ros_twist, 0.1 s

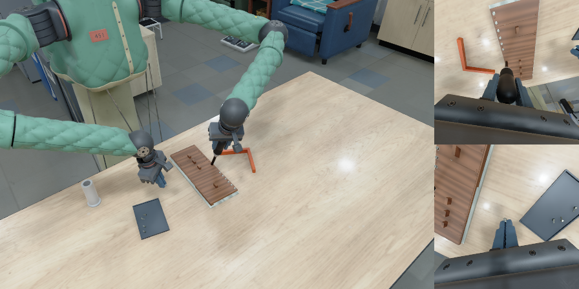R 653 -118 826, 4 21 -98, 55 -82 -15, 2. L 716 99 924, -40 3 -92, -47 -87 17, 32. Base. Camera 1422 -450 1693, -61 46 -65, 62 78 -2

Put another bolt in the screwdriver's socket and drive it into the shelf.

right_twist: {linear: {x: 0.007, y: 0.136, z: 0.022}, angular: {x: 0.18, y: -0.74, z: 0.63}}
right_gripper: {position: 0.000}
left_twist: {linear: {x: 0.044, y: -0.005, z: -0.012}, angular: {x: 0.03, y: 0.35, z: 0.00}}
left_gripper: {position: 0.000}
cmd_vel: {linear: {x: 0.000, y: 0.000}, angular: {z: 0.00}}
